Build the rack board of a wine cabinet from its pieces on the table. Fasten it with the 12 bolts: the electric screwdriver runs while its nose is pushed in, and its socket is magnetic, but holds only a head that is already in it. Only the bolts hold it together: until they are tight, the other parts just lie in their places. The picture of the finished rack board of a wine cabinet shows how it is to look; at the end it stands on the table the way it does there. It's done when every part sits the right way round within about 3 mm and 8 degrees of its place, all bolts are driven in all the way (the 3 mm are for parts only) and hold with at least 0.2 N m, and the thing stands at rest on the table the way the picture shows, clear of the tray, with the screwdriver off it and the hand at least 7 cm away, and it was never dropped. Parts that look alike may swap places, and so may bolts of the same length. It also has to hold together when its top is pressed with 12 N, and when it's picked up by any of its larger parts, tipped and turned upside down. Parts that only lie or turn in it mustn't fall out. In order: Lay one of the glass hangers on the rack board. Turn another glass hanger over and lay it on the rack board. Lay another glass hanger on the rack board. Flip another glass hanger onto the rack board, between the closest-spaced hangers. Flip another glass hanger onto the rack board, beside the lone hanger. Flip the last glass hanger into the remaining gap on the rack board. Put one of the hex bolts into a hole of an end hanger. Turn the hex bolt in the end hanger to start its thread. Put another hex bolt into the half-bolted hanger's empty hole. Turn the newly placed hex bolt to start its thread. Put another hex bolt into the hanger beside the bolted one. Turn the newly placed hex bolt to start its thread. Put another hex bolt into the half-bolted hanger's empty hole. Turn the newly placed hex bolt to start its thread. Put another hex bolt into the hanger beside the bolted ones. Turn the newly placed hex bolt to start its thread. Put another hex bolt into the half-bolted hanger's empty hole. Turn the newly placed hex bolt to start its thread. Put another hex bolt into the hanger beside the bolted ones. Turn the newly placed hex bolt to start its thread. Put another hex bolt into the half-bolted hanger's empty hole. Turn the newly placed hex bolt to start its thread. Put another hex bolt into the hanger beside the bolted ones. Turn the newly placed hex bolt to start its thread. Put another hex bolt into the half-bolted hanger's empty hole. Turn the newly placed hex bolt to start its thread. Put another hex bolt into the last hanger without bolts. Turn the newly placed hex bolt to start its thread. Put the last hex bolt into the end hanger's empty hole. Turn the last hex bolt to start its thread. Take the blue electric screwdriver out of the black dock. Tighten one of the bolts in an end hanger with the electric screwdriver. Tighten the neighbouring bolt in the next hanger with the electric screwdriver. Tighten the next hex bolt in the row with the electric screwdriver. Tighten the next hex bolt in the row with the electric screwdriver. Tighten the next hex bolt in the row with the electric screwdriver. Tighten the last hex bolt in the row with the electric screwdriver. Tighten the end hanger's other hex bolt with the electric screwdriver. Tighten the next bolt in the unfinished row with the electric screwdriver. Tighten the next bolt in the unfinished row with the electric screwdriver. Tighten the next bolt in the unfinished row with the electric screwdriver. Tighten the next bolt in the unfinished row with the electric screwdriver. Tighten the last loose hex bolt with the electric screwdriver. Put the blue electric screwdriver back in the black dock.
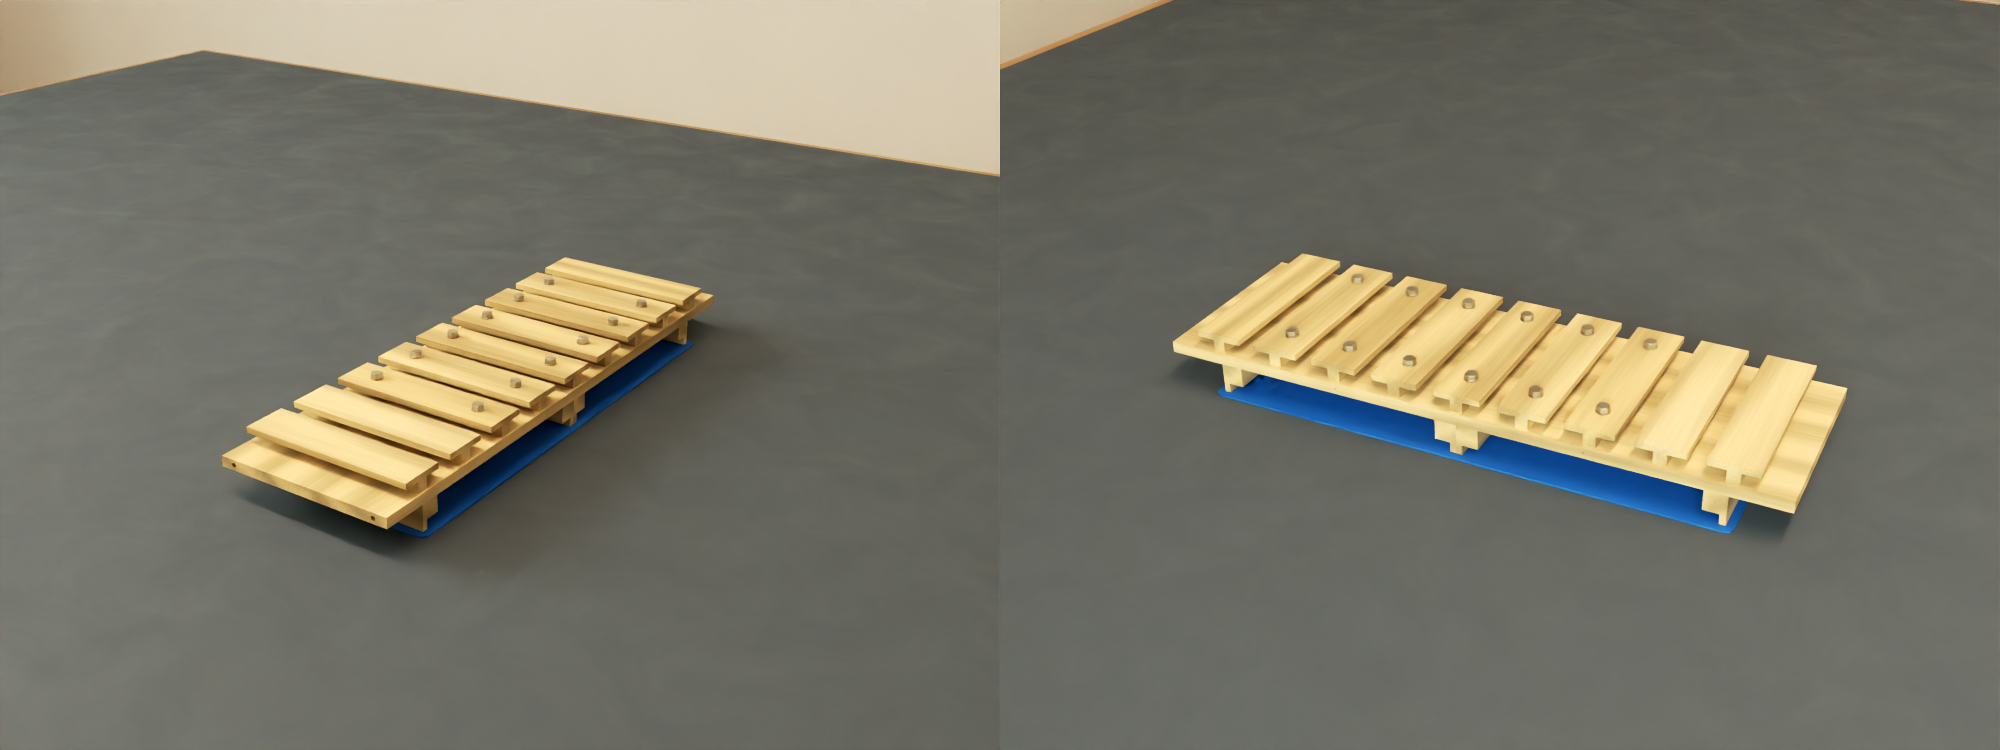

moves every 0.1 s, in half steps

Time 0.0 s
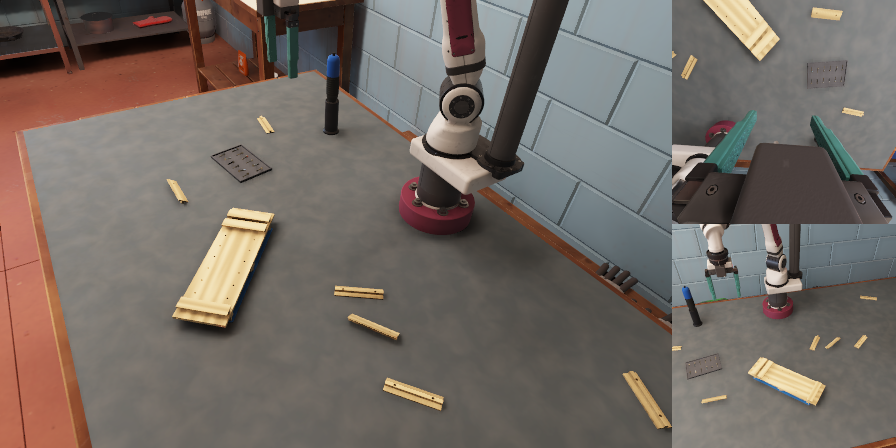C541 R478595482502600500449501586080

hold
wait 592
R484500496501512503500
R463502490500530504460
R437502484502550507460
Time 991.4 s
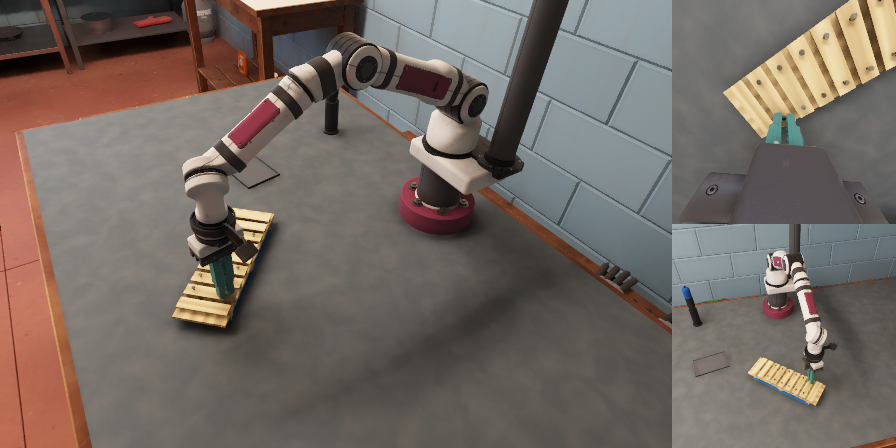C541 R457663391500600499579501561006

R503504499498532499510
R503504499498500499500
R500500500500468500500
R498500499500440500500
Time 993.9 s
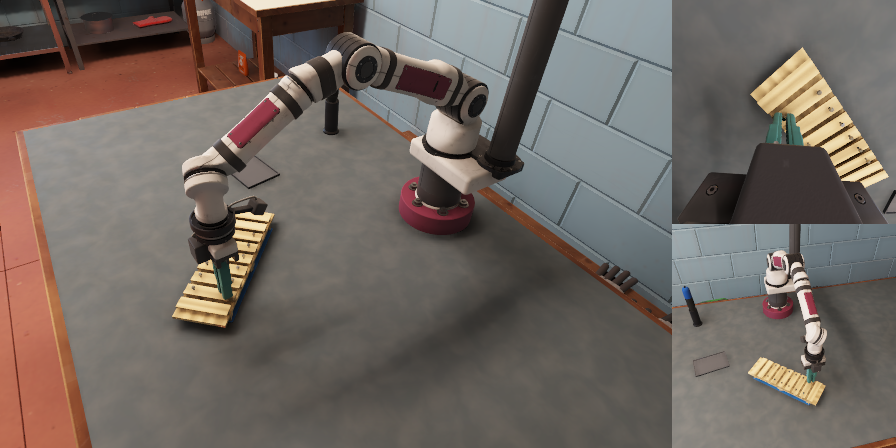C541 R457662391501600500450500587006

R502504501500600500500
R502504501500606500500
R503504499499608497500
R503504499499608497500
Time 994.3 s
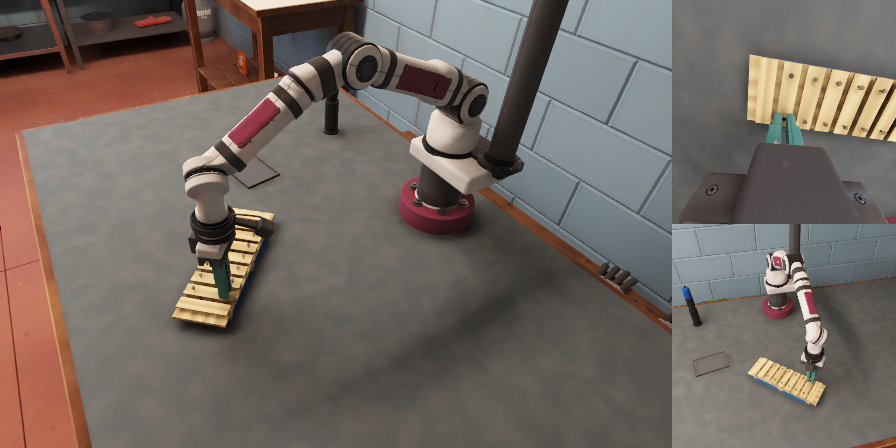C541 R457662392501600499522500597006

R503504497498608499500
R503504497498608499500
R503506497498608499500
R501506496498608499500
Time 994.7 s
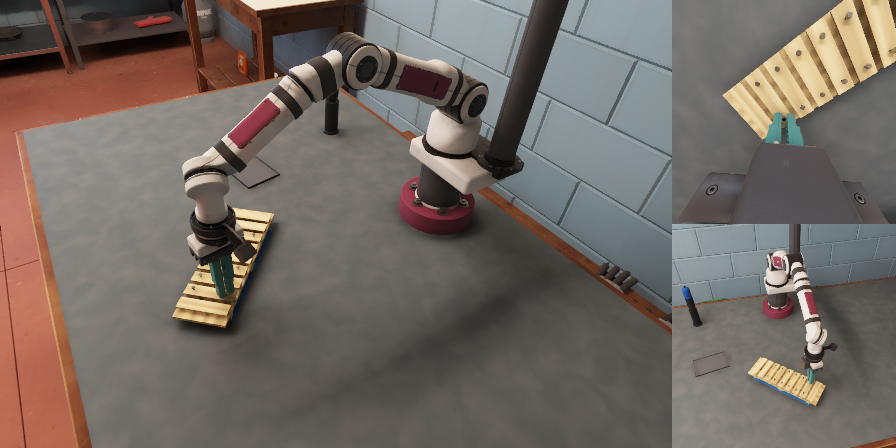C541 R457662392499600500583501556006

R501506496498608499500
R501506496498608499500
R501506496497608501500
R501506496497608501500
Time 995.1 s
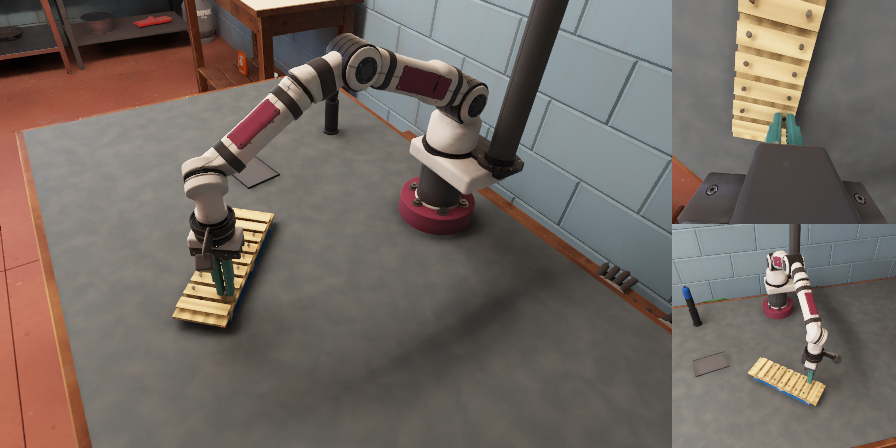C541 R458662392499600500599501483006

R501508496497606501500
R501508496497606501500
R500508496497600501500
R500508496497584501500
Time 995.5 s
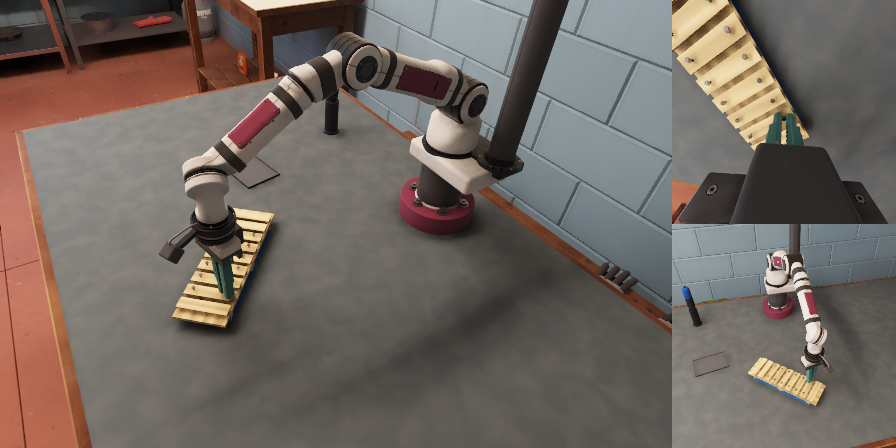C541 R458663391499600501563501423006

R499506497497560501514
R499506497497530501510
hold
R498504499500502500500
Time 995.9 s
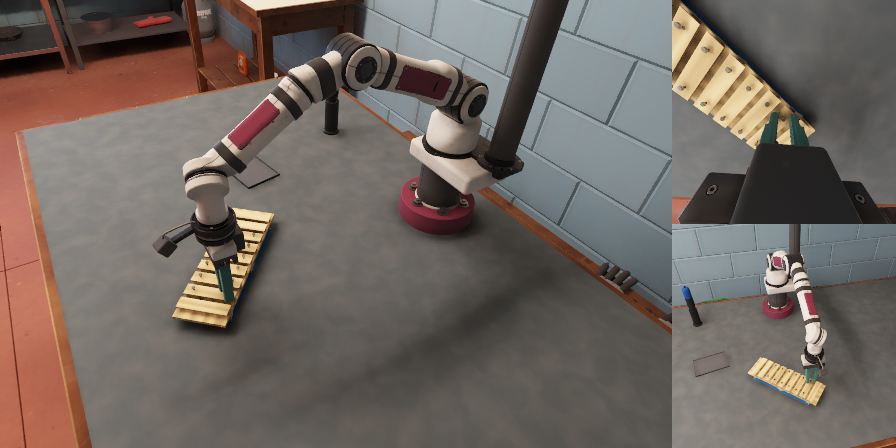C541 R458663391498600500547501412016

hold
hold
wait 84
R501496498
R501488498
